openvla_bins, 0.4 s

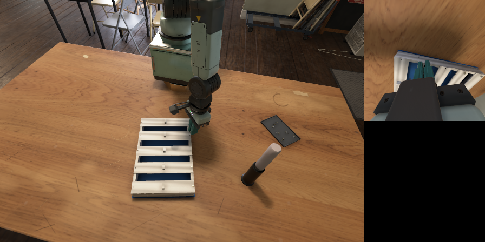R 44 34 709, -10 64 76, 45 71 -54, 6. Camera 651, 4 -61 -79

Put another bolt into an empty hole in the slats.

127 133 133 128 129 129 0
